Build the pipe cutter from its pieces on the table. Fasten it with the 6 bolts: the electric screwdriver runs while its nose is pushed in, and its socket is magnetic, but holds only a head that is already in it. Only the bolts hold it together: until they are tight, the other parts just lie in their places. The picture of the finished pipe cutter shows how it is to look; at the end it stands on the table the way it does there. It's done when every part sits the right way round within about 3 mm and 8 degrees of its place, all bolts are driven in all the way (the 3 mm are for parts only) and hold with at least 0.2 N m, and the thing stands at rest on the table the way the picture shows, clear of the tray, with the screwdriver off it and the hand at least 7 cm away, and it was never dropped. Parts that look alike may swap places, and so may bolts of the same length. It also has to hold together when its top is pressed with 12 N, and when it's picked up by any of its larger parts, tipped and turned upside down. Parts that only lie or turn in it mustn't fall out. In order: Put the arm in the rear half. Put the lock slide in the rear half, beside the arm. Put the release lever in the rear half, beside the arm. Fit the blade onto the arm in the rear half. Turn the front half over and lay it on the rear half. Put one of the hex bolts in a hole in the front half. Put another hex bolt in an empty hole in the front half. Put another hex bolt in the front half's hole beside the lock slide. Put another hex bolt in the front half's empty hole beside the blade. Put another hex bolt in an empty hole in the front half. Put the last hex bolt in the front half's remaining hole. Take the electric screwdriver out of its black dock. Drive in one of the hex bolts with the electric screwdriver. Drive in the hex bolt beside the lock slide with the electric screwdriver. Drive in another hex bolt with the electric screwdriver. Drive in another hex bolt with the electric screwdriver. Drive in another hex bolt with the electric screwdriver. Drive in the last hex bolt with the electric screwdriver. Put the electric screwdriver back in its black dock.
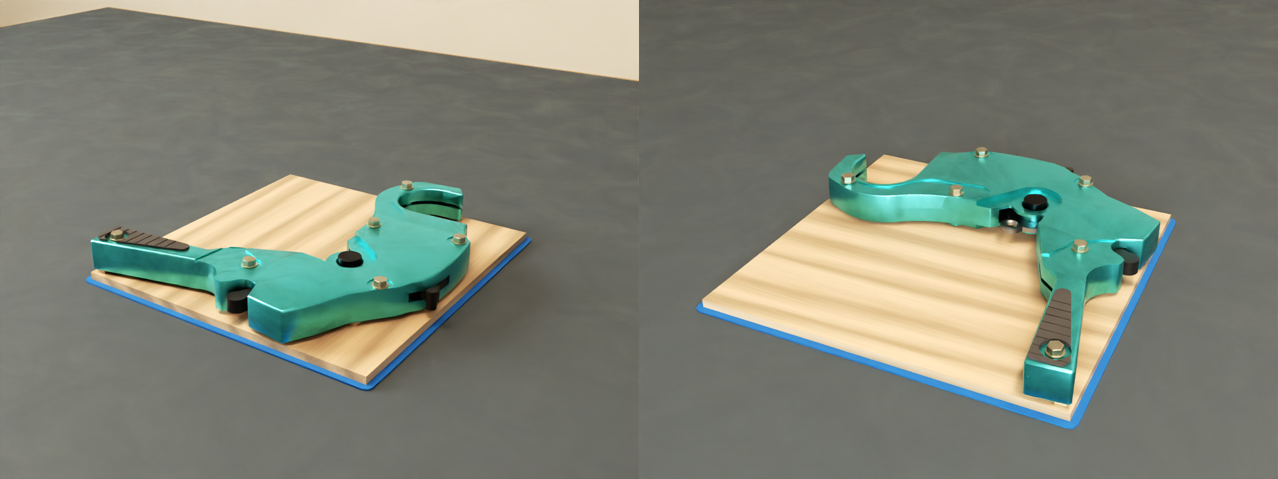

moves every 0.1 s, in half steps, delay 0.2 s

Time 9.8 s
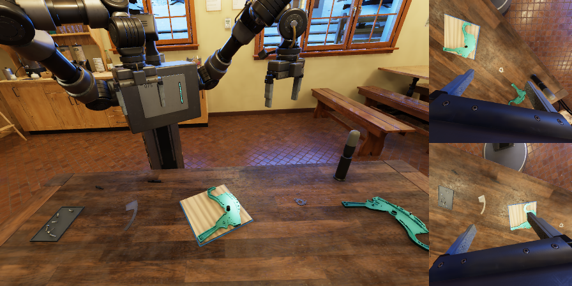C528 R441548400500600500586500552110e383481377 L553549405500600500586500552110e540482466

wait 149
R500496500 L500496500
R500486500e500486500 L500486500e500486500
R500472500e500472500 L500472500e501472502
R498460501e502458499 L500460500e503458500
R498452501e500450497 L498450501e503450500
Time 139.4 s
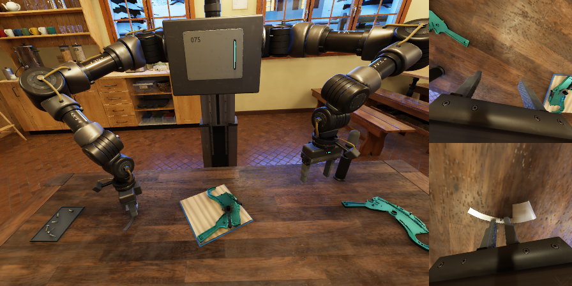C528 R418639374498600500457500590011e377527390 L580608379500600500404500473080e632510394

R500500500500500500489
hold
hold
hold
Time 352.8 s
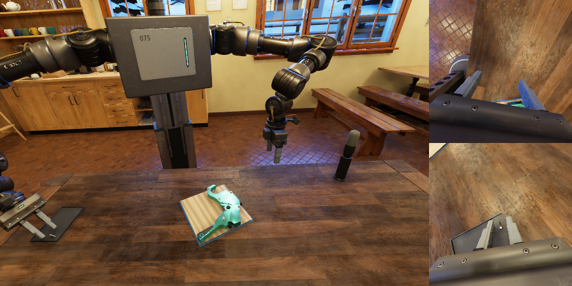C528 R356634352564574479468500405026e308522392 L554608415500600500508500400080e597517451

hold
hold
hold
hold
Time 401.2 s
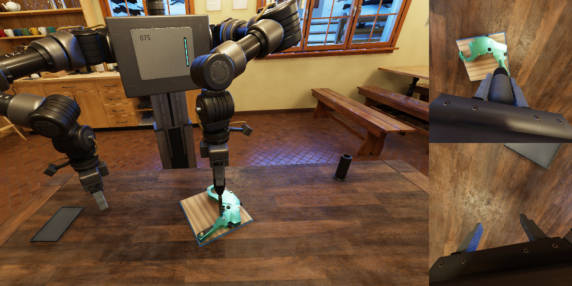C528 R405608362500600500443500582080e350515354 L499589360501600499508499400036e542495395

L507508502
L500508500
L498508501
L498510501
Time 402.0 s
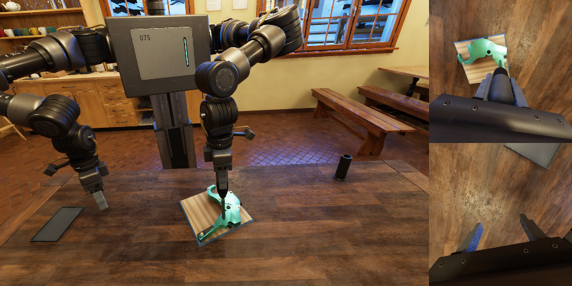C528 R404608362500600500443500582080e350515354 L501593360501600500508499400036e543498395

hold
L500508500
hold
L501506502
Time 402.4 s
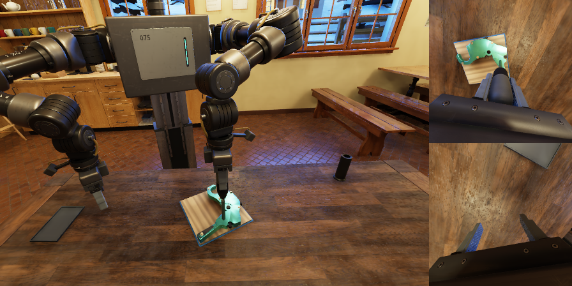C528 R404608362500600500443500582080e350515354 L501594360501600499508499400036e543499395

L501508502
hold
hold
L500506500
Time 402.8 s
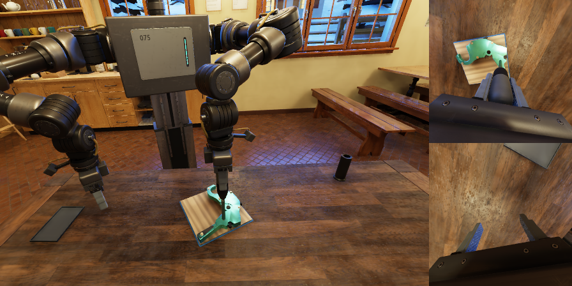C528 R404608362500600500443500582080e350515354 L501595360501600499508499400036e544499395

L500508500
hold
L501508502
hold
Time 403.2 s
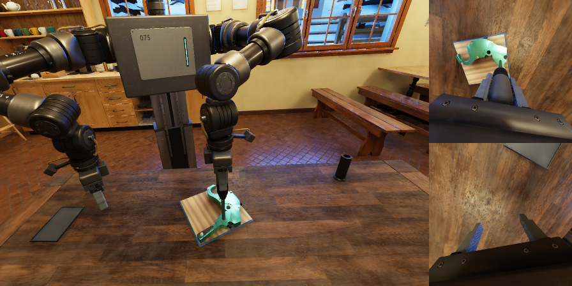C528 R404608362500600500443500582080e350515354 L501595360501600499508499400036e543499395

hold
hold
hold
hold
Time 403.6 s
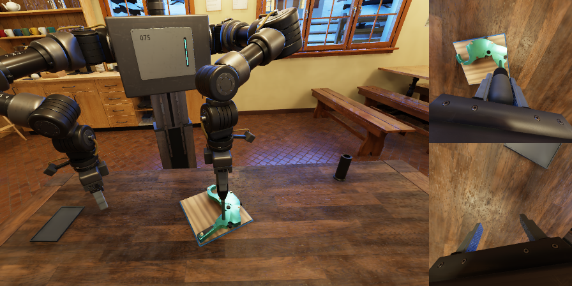C528 R404608362500600500443500582080e350515354 L501595360501600499508499400036e543499395

hold
L500508500
hold
L501508502
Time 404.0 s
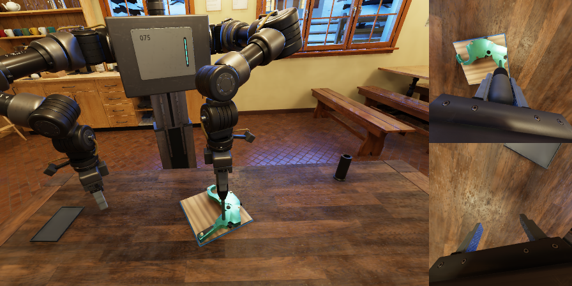C528 R404608362500600500443500582080e350515354 L501595360501600499508499400036e543499395

hold
L501508502
hold
L500508500
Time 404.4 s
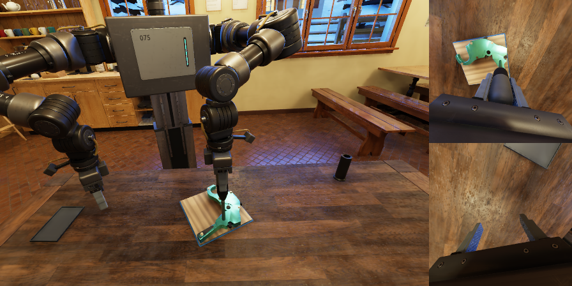C528 R404608362500600500443500582080e350515354 L501596360501600499508499400036e543500395

hold
L501510502
hold
hold
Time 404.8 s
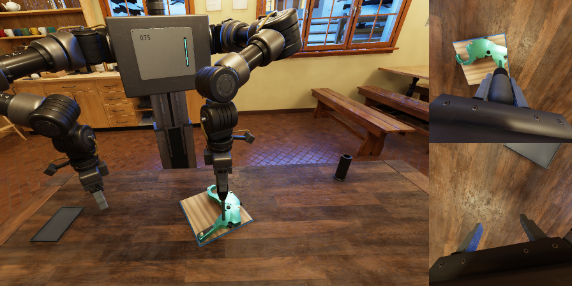C528 R404608362500600500443500582080e350515354 L501596360501600500508499400036e543500395

hold
hold
L500508500
L500510500
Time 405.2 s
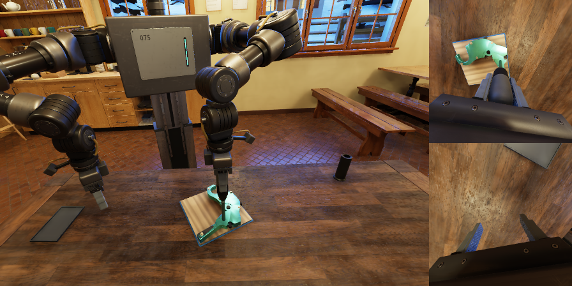C528 R404608362500600500443500582080e350515354 L501596360501600499508499400036e543500395

hold
L501508502
hold
hold
